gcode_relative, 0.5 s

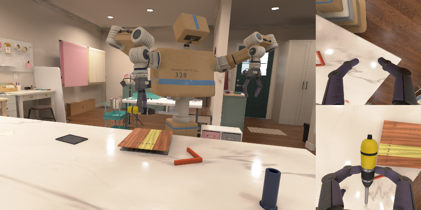R 446 -374 220, 3 8 -100, -92 39 0, 25, tips 0 -22 130, 0 20 131. L 331 278 289, 0 -1 -100, 0 100 -1, 47, tips 0 32 146, 0 -32 147. Base. Camera 1216 -539 378, -95 28 -16, 28 96 4

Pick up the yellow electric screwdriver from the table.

T1 G91 G1 X-8.2 Y21.0 Z-3.9 A-1.6 B0.9 C-24.9 S10.3
T2 G91 G1 X-0.3 Y0.3 Z0.0
